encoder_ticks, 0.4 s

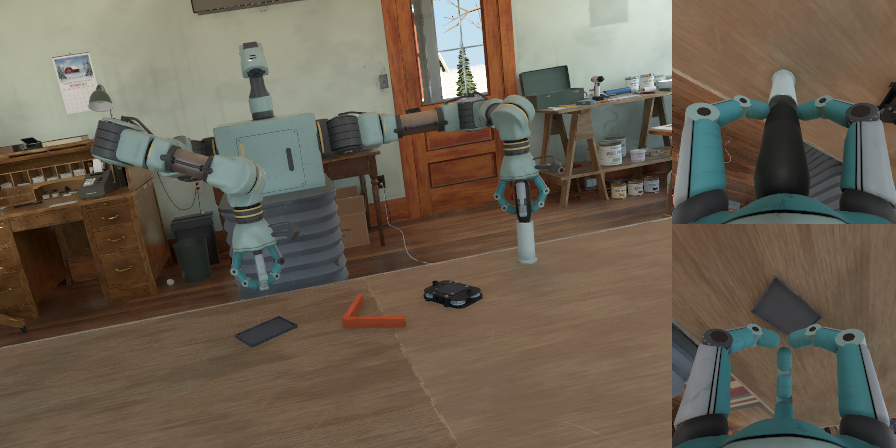R joints 108 18 -117 101 -99 78 -74, 478 -62 861, 0 -1 -100, 61 -79 1, 12, tips 0 -14 133, 12 7 133, -12 7 133. L joints 106 88 -105 97 -126 110 -51, 369 576 881, 1 2 -100, 91 -41 0, 32, tips 0 24 133, 22 -13 133, -20 -11 133. Torso joints 286. Base. Camera 1581 7 1247, -97 9 -24, 13 98 -15
3272,2255,712,3196,922,2938,1206,12,0,-14,133,12,7,133,-12,7,133,3259,3048,850,3148,612,3298,1466,32,0,24,133,22,-13,133,-20,-11,133,286,0,0,2048

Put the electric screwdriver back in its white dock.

3272,2254,712,3196,922,2939,1207,12,0,-14,133,11,7,132,-12,7,133,3259,3047,849,3147,612,3297,1467,53,0,35,135,35,-20,140,-34,-19,139,286,0,0,2048
